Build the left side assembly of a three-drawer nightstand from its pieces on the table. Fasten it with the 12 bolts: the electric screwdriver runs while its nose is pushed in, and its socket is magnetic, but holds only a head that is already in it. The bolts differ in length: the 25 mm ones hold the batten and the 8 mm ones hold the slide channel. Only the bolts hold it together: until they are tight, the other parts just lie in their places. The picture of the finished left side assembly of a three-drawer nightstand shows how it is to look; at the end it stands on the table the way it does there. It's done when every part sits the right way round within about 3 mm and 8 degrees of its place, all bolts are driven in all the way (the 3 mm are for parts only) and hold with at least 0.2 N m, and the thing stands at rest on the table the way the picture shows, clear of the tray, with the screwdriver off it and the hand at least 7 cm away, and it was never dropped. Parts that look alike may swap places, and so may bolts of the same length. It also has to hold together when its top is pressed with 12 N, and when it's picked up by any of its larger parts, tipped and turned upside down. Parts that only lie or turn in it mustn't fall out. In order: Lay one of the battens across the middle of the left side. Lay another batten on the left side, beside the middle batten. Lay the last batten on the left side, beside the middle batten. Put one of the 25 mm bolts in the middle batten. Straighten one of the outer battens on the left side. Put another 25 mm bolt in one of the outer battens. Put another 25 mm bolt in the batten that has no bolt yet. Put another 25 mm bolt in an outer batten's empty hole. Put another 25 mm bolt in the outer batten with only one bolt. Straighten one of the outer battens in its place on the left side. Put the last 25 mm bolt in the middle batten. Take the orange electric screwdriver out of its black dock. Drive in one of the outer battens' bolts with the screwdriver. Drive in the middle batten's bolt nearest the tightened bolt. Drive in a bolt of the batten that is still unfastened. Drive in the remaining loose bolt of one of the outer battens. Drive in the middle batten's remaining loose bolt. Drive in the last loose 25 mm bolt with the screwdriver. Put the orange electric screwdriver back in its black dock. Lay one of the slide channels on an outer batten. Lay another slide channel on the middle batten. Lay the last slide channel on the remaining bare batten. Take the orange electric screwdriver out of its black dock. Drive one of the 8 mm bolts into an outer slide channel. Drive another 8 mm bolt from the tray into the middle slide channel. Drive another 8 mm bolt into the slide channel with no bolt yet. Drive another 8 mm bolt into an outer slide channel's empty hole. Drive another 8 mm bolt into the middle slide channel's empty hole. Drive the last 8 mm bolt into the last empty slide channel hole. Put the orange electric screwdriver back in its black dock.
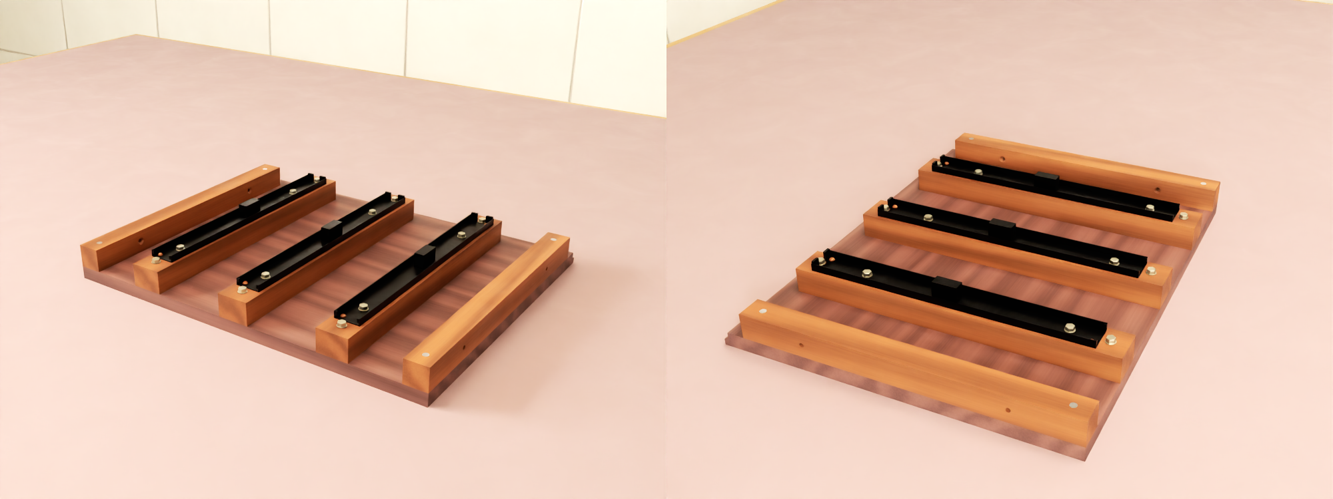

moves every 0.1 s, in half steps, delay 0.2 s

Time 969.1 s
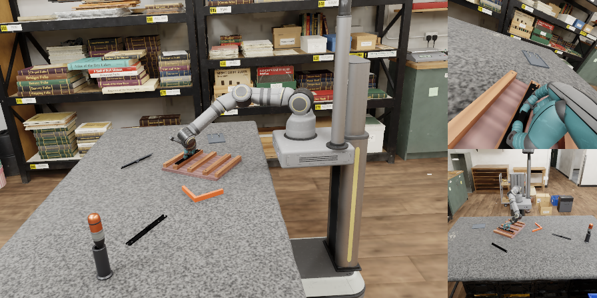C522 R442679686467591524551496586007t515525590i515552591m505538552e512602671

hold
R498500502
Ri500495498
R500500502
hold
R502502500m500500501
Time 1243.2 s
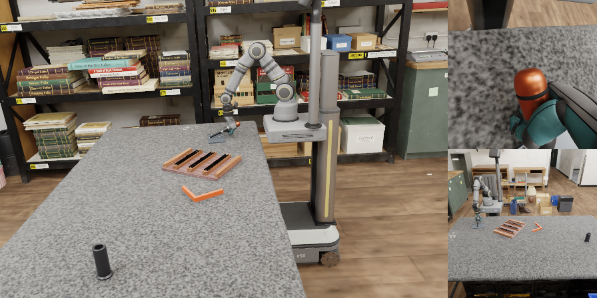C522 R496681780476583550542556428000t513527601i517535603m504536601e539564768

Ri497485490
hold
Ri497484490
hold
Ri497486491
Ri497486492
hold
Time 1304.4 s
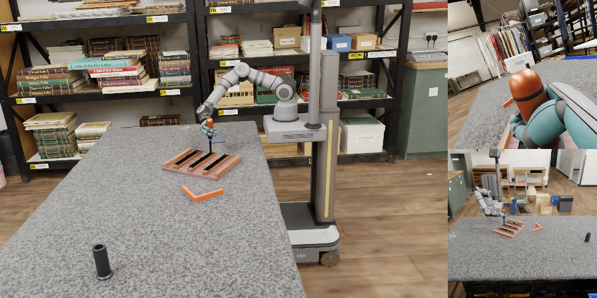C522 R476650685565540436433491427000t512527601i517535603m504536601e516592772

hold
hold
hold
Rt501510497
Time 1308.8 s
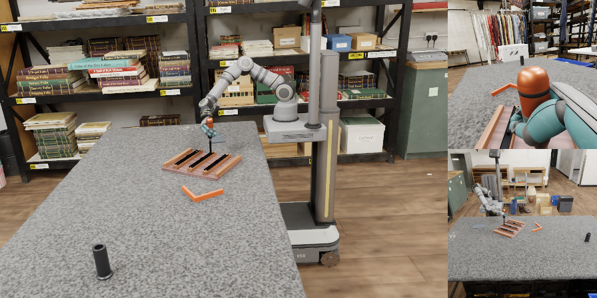C522 R475651686554562443432492427000t513530602i517537603m504537601e520584770

hold
hold
hold
Ri498487493
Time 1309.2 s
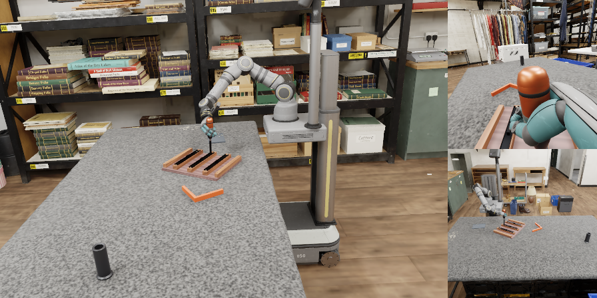C522 R475651686554562443432492427000t513530602i517537603m504537601e520584770

hold
Ri498488493
hold
hold
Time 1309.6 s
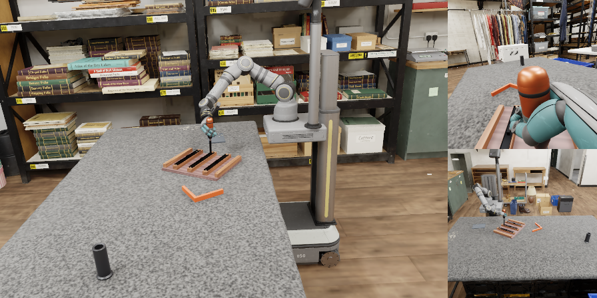C522 R475651686554562443432492427000t513530602i518538603m504537601e520584770

Ri498487493
hold
hold
hold
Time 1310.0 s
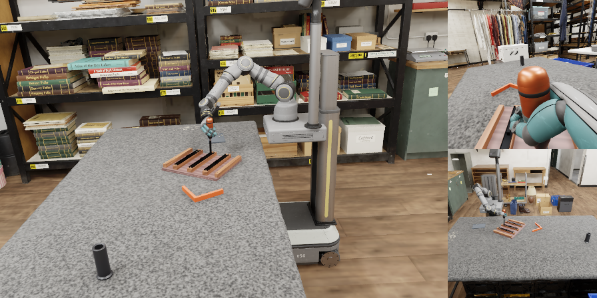C522 R475651686554562443432492427000t513530602i518537603m504537601e520584770

hold
hold
hold
hold
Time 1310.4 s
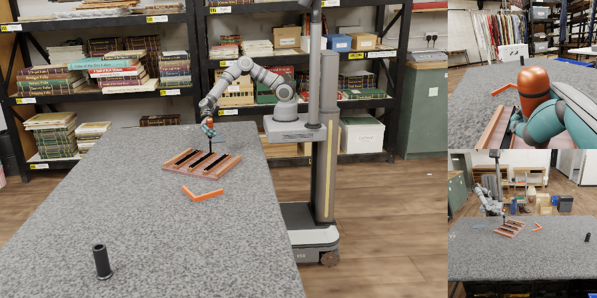C522 R475651686554562443432492427000t513530602i517538603m504537601e520584770

hold
hold
hold
hold
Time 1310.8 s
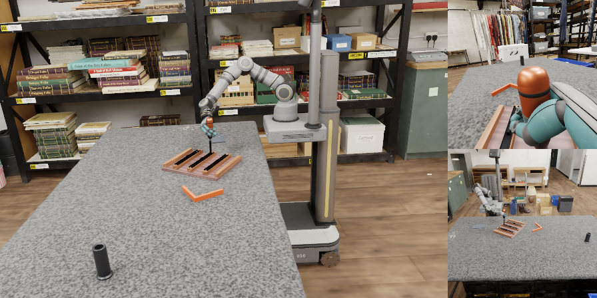C522 R475651686554562443432492427000t513530602i517538603m504537601e520584770

hold
hold
hold
hold
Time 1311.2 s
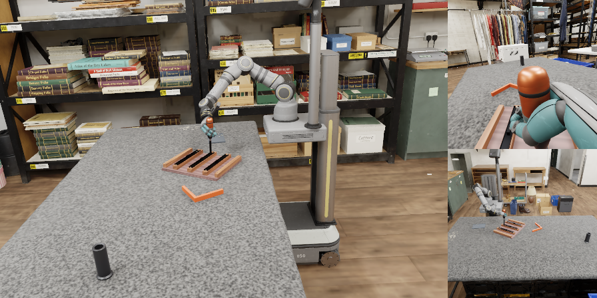C522 R475651686554562443432492427000t513530602i517538603m504537601e520584770

hold
hold
hold
hold
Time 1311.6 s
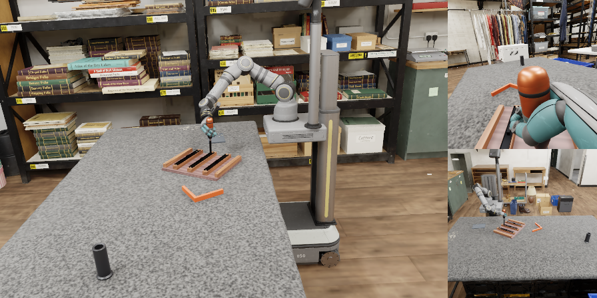C522 R475651686554562443432492427000t513530602i517538603m504537601e520584770

hold
hold
hold
hold
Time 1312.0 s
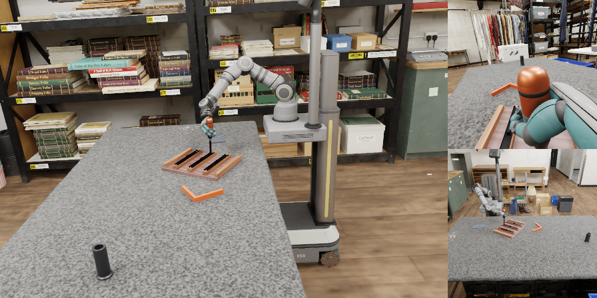C522 R475651686554562443432492427000t513530602i517538603m504537601e520584770

hold
hold
hold
hold
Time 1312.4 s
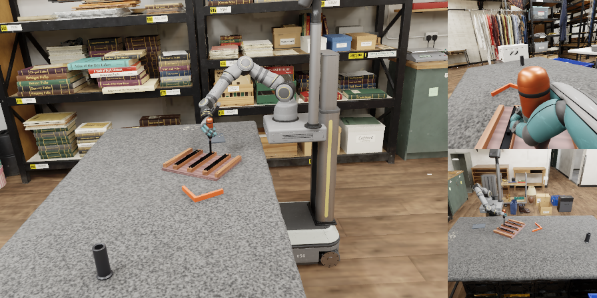C522 R475651686554562443432492427000t513530602i517538603m504537601e520584770

hold
hold
hold
hold
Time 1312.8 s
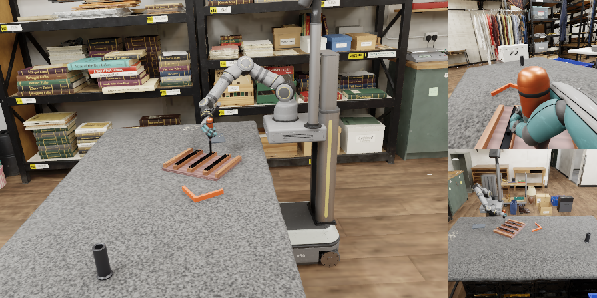C522 R475651686554562443432492427000t513530602i517538603m504537601e520584770

hold
Rt501520492
hold
hold
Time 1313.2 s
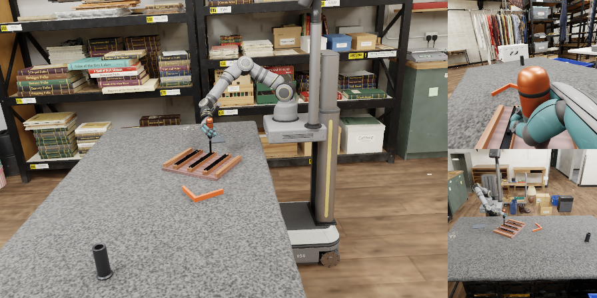C522 R475651686554562443432492427000t513530602i517538603m504537601e520584770

hold
hold
hold
hold
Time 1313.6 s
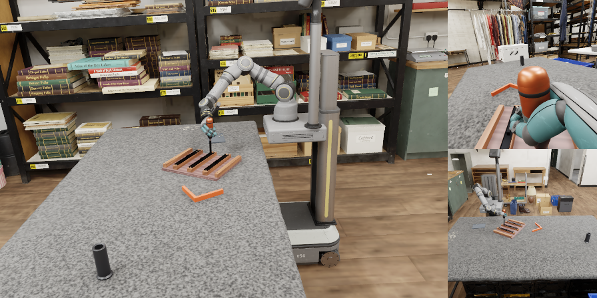C522 R475651686554562443432492427000t513530602i517538603m504537601e520584770

R498494500
R498488500
R498480500
R498468502
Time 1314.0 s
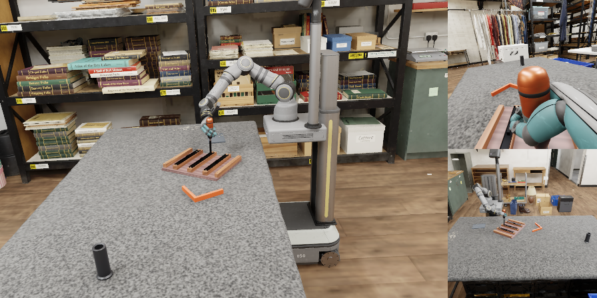C522 R475651686554562443432492427000t513530602i517538603m504537601e520584770

R499462508502496502500
R502458516504492502500
R503460526506484503500
R504472538511476505500
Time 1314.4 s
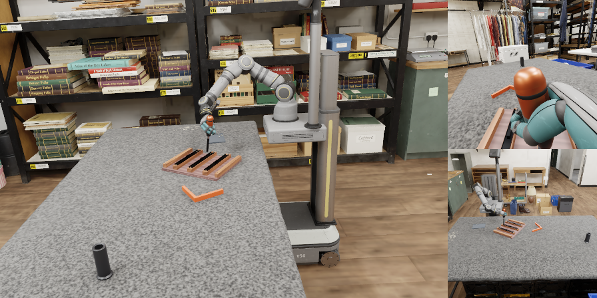C522 R475648686554562443433491427000t512531602i517538603m504537601e522582770

R506484550515468504500
R507498560519460506500
R508506568523456507500
R508514572523454507500
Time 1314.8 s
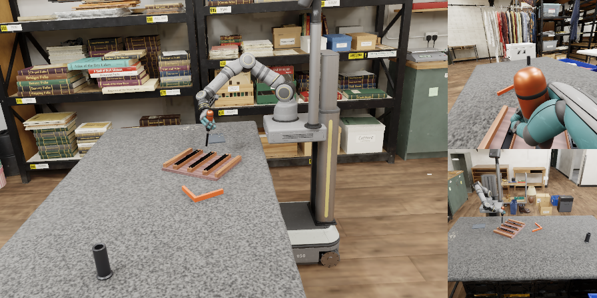C522 R475643691558566452441494420000t512531602i517538603m504537601e523579769

R509518574523454507500
R510520571523454509500
R510518571523454509500
R510518571523454511500
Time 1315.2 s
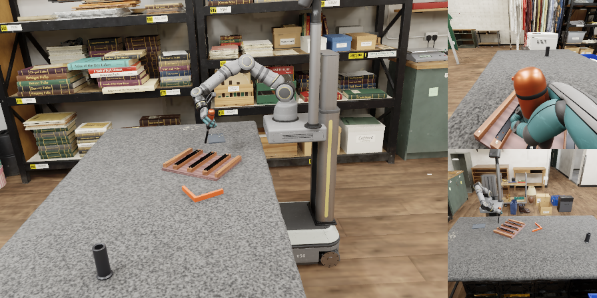C522 R477645702564572475462502408000t512531602i517538603m505537601e522581767

R510516571523454511500
R513516573524454513500
R514516571524454513500t503519492
R514516571524454515500i498486492
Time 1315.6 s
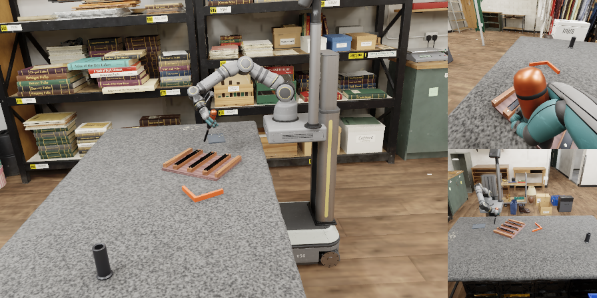C522 R478648714563578499484512402000t512531602i517538603m505537601e520583765

R514516571522456516500
R515518573522456518500
R515518573522456518500
R517516575522456520500
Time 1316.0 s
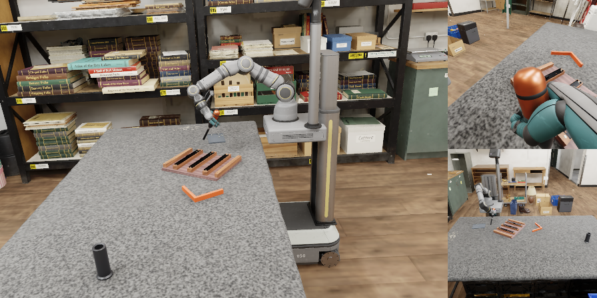C522 R480651726554581523507524403000t512531602i518537603m505537601e521582764

R517516577520456520500
R517516579520456520500
R517518579521456522500
R519518578519456522500
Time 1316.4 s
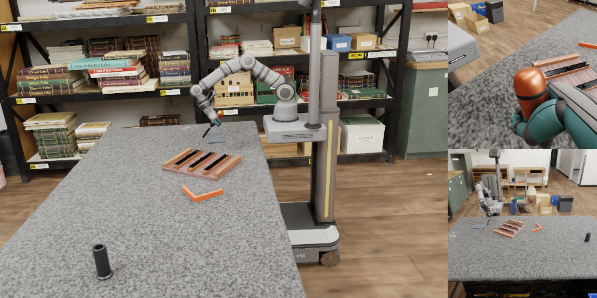C522 R482654738538582544526536410000t512531602i518537603m505537601e524578764

R519518580519458524500i498486492
R519518580517458524500t504518492
R519520580517458526500
R519522580515458526500
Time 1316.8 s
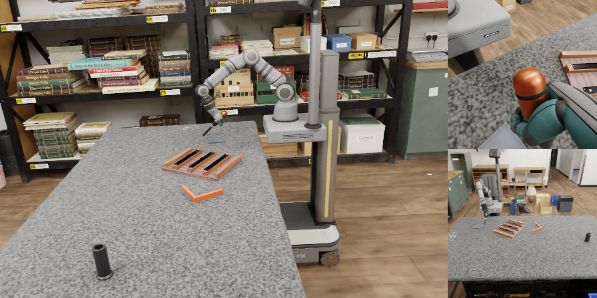C522 R485657750517579559540549423000t512531602i518537603m505537601e529572764

R520522582515460528500
R520522584513460529500
R520522584513462529500
R519520578511464527500
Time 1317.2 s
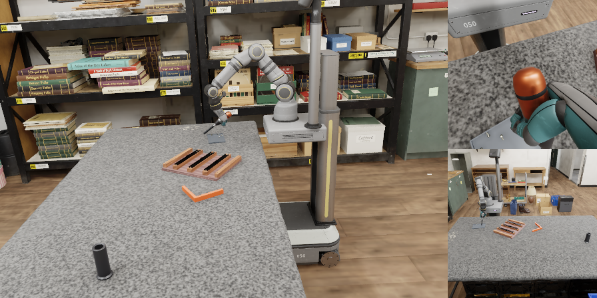C522 R487661763491574566548562437000t512532601i517538603m505537601e537566765

R516516565509470521500
R512512549506478515500
R508508531503486510500
R506504515501492506500
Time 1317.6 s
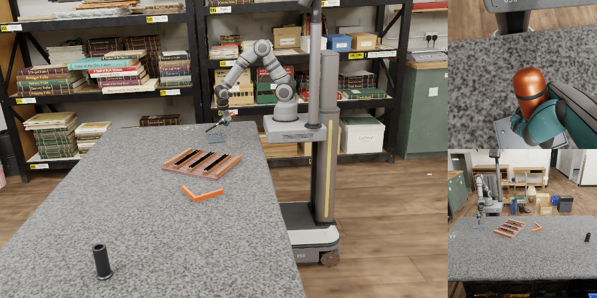C522 R489665776468567567549573452000t512532601i517538603m505537601e544561765

hold
hold
hold
hold
